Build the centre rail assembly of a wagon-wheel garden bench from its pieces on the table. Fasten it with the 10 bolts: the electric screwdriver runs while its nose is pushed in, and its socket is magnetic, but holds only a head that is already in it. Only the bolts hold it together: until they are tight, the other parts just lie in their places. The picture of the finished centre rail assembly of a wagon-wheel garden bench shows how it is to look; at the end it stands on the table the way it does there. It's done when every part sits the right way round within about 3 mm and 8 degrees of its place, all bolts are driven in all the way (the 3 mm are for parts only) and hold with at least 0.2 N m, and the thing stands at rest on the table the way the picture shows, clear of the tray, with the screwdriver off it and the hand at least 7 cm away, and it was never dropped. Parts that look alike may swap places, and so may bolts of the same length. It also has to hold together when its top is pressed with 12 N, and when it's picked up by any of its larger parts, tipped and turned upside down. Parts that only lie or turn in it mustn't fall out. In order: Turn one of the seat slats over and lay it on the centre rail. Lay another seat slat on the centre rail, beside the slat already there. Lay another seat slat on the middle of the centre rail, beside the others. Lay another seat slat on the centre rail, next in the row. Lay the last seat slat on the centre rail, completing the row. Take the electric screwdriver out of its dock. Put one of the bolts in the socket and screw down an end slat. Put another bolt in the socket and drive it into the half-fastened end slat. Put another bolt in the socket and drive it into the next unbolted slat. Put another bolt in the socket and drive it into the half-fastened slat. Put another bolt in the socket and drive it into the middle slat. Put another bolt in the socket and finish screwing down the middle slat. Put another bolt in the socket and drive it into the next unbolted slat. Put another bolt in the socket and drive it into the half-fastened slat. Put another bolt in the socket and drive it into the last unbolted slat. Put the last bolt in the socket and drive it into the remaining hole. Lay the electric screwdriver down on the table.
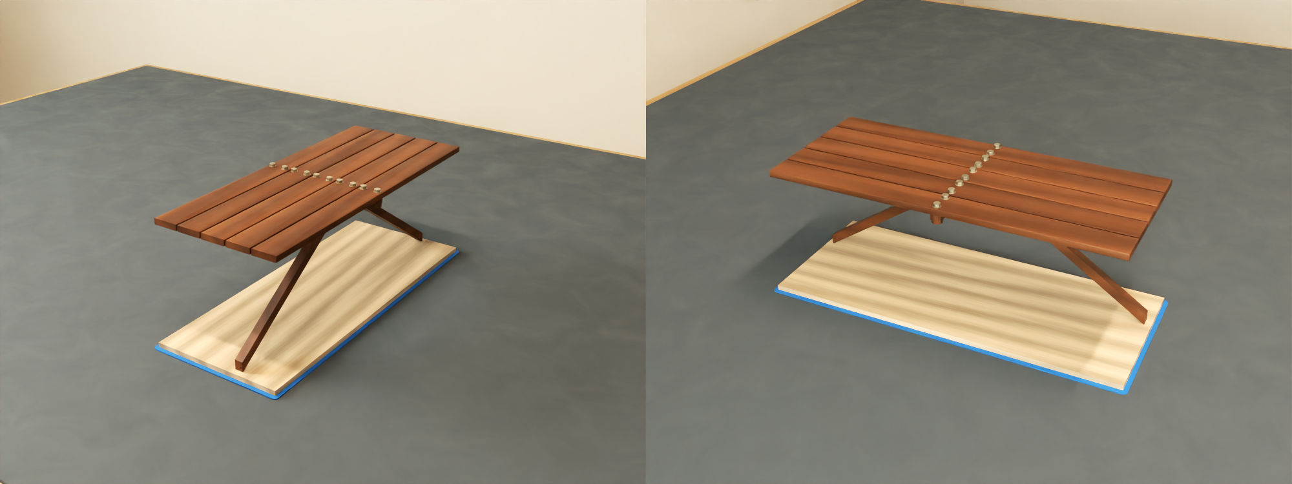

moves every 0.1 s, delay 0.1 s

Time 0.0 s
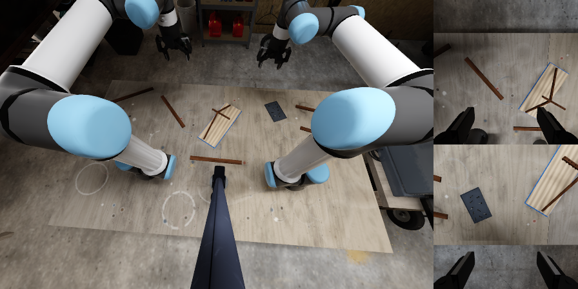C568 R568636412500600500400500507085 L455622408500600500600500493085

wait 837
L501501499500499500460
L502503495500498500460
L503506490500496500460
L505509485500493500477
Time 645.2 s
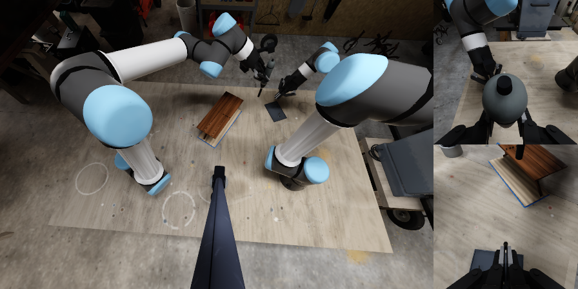C568 R589671396437573474459497591002 L562626387572569497495500400031

R478492498486504527500 L524505510501495498500
R478497497489503521500 L517509507
R479504495494502512500 L511508505
R481509494 L507506503
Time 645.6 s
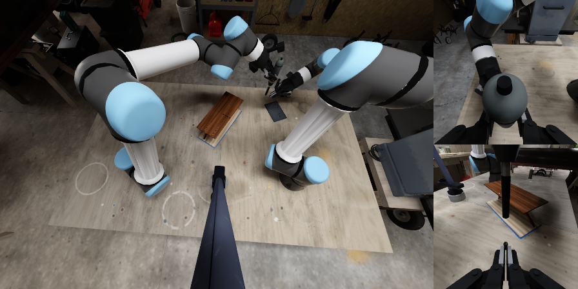C568 R579670395418547468464500593002 L570630391573568500500501400031

R487508496
R492505497 L501500501
R496502498500500500500
hold
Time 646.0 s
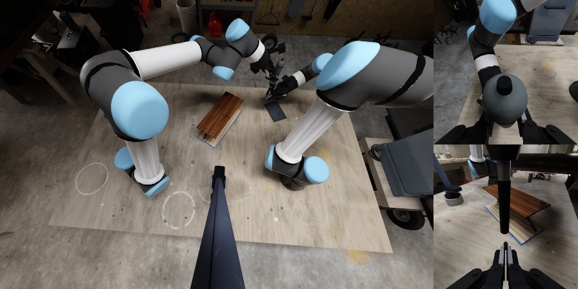C568 R575672393417546468464500593002 L571630391574568501500501400031

hold
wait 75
L500501500
L500505501
L500508501
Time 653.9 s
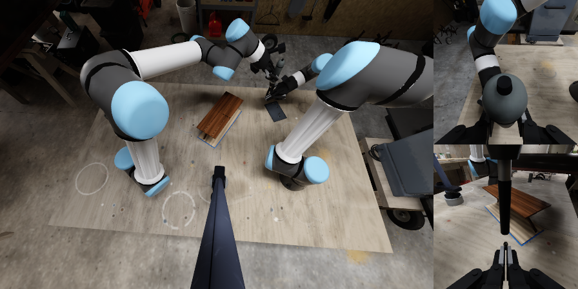C568 R575672393417546468464500593002 L571631391574568501500501400031

L500509501
L500508500
L500507500
L500506500
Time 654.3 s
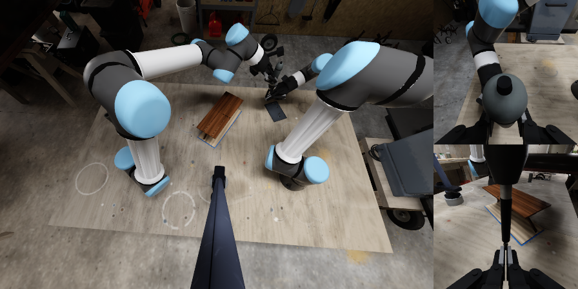C568 R575672393417546468464500593002 L572635391574568501500501400031

L500504500
L500502500
L500502500
R500499500500502500500
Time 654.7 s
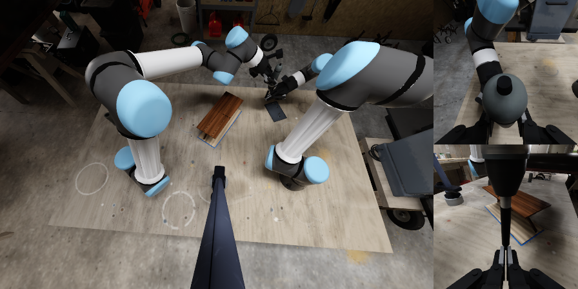C568 R575672393417546468464500593002 L572636391574568501500501400031

R500500500500505500500
R500499500500503500500
R500499501500494500500
R500499501500491500500
